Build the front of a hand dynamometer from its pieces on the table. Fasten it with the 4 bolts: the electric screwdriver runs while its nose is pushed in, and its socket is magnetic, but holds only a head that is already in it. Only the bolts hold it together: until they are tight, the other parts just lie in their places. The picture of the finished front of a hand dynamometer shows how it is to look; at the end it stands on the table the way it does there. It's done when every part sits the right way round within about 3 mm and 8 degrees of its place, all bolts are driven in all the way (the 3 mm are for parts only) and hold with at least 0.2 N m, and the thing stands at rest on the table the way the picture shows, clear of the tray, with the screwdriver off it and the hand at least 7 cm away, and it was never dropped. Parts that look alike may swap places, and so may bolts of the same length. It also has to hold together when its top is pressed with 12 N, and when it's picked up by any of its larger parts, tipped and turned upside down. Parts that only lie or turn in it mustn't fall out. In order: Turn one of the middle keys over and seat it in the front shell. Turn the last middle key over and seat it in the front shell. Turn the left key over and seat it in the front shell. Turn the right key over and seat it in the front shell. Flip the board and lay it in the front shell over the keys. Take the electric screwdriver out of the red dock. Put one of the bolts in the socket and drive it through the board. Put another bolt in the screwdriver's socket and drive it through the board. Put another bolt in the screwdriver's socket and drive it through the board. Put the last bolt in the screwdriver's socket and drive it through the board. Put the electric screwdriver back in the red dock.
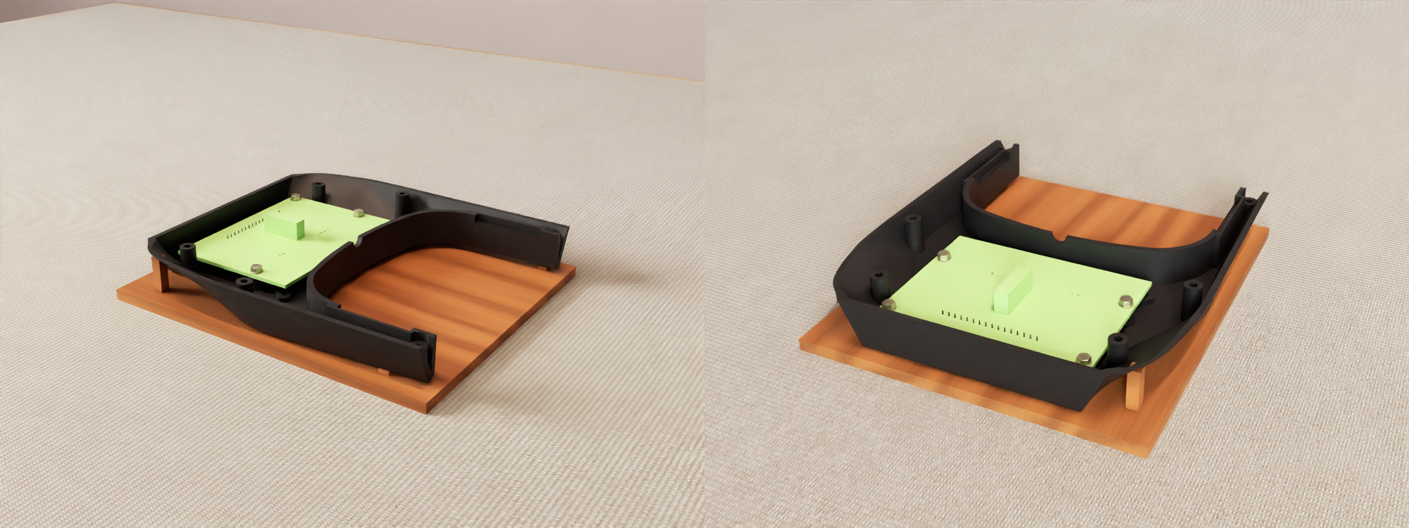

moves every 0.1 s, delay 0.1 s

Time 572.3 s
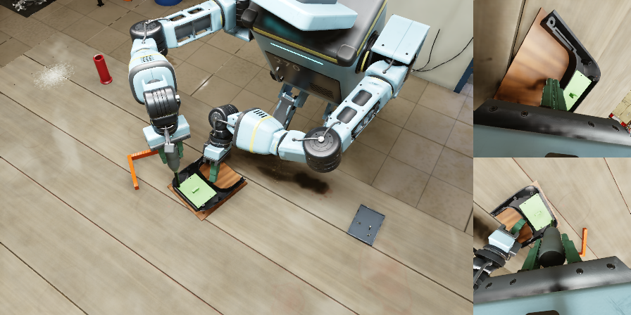C554 R454723414500600499411499455037e435680489 L480763421482588456466452419000e555704406

R500508499
hold
hold
R499507500
hold
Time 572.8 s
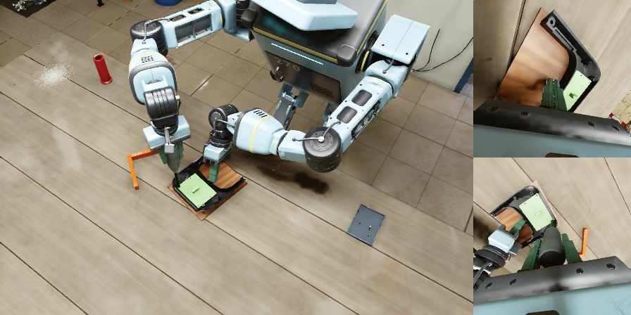C554 R454724414499600499411499455037e435680488 L480763421482588456466452419000e555704406

hold
R500507499
hold
R500508499
hold
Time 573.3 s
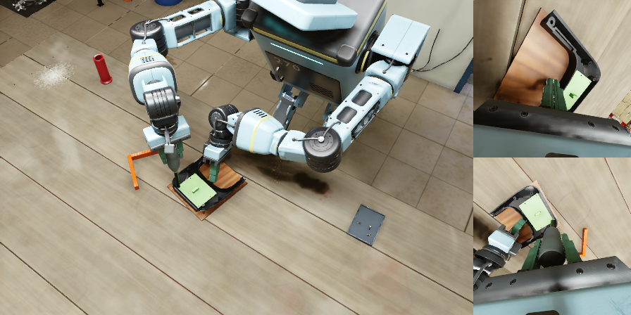C554 R454724414500600500411499455037e435680488 L480763421482588456466452419000e555704406

hold
R499507500
hold
hold
hold
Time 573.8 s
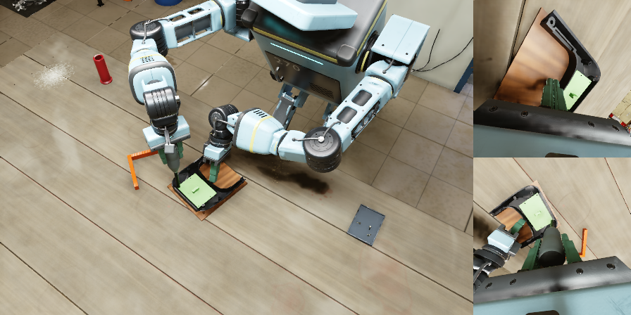C554 R454724414500600499411499454037e435681489 L480763421482588456466452419000e555704406

hold
Re502522497
hold
hold
hold
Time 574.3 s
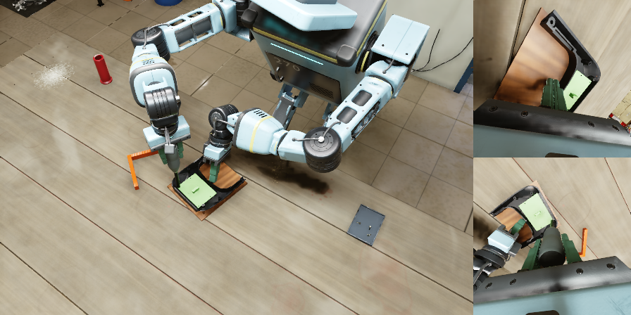C554 R454724414500600499411499455037e436685488 L480763421482588456466452419000e555704406

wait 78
R500505500
R500504500
R500501499
R500498499
R500495499
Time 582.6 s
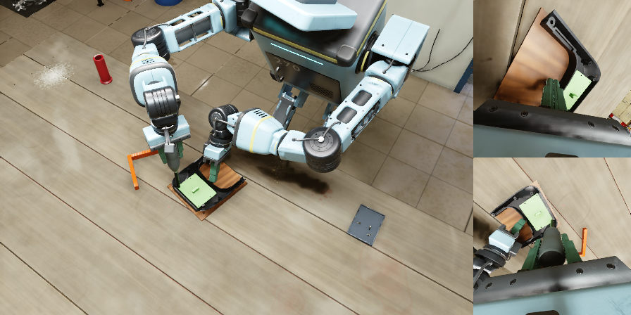C554 R454723414500600500411499455037e436685488 L480763421482588456466452419000e555704406

R499491499
R500482499e500484499 L500505500
R500478500500500500500 L501503501
R499475500e502479500 L501500502
R500475500e502476500 L503495503
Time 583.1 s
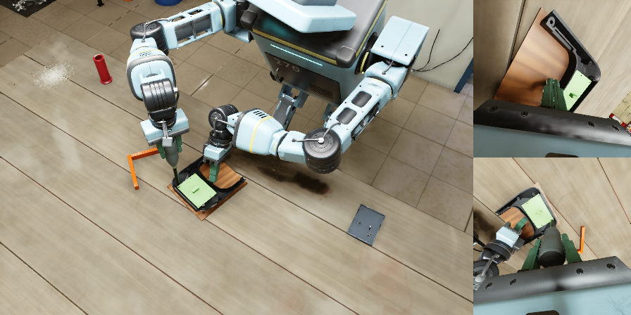C554 R454716414500600500411500455037e436680487 L480763421482588456465453419000e555704405

R501477501 L505488504
R500485502e502488500 L510483503501500499500
R500487499 L514476500502501499500
R500496499 L522479497503501498500
R501501500 L530482492504501497500
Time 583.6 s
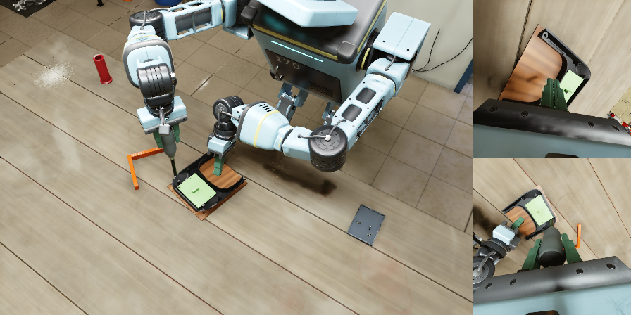C554 R454707414500600500411500455037e437671487 L486755422483589459464455418001e557699403

L535478487504501498500
L539481484505501497500
L542486483505502497507
L543491483505502497500
L544494484505502497505
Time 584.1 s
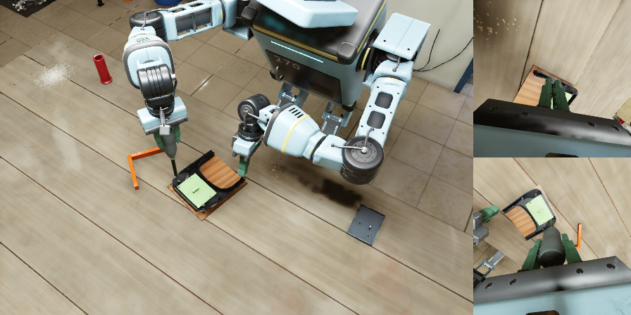C554 R454707414500600500411500455037e437671487 L506746414486593467459464416005e575695391

L545497486506501497500
L545499486506501497503
L545500484505502497500e548496490
Re500500500 L545501484505502497500
L546500483505501496500
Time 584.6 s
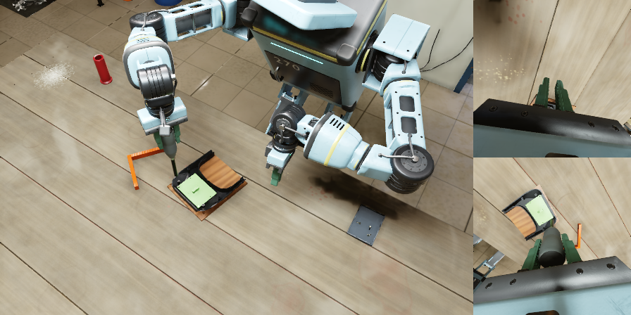C554 R454707414500600500411500455037e437672487 L530745406489597477455475414013e601694384

R500497500 L544499483505501497500
L545502484506502497500
L544500484505502497505
L543501484505502497500
L543503484505502498497
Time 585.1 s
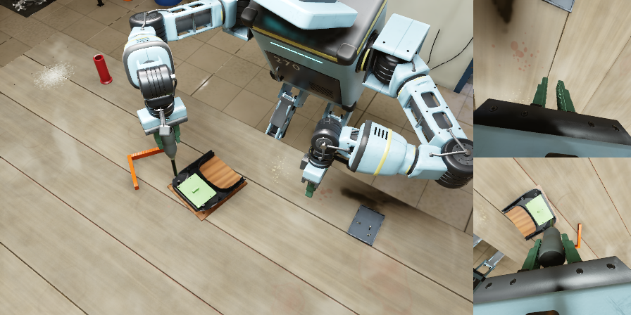C554 R454707414500600500411500455037e437671487 L555744397494599487451485414018e630691386

L543506485505502498500
L543510485505501497500
L543514485505501497500
L539518486505502498500
L532521488504502498500
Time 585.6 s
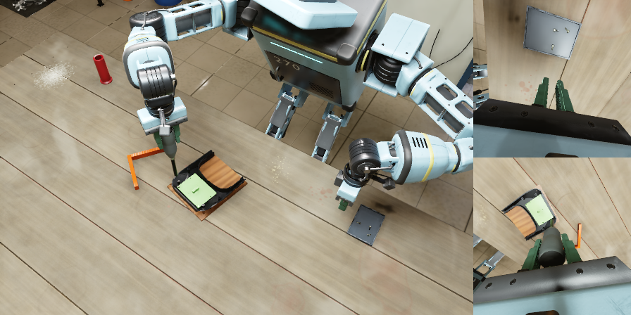C554 R454707414500600500411500455037e437671487 L578750389497600497448496415015e654689396

L524521491503501498500
L516518494502500499500
L509514497
L504510499
L501506500
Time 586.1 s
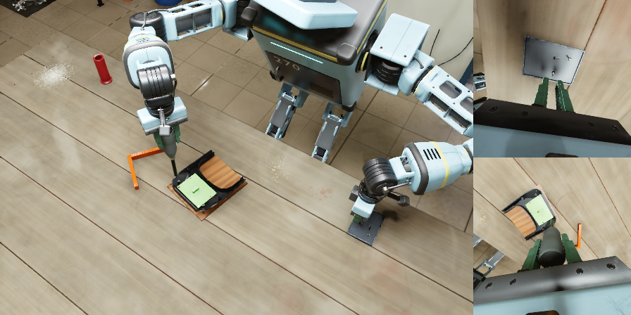C554 R454707414500600500411500455037e437671487 L588759385499600501447500415015e662689402

hold
hold
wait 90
L501501500
L502502499500501500503
L503504498
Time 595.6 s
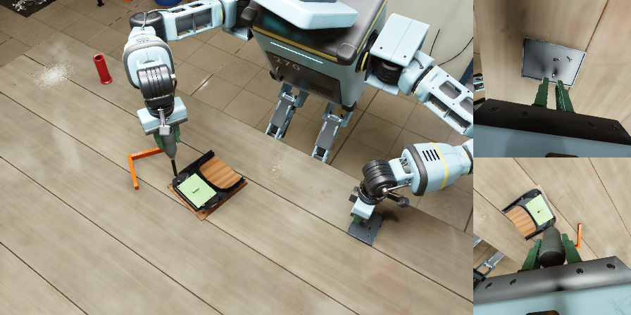C554 R454707414500600500411500455037e437671487 L588760385499600501447500415017e662690402

L505506498500500500496
L505506498500500500500
L504506498
L502505499
L501503500
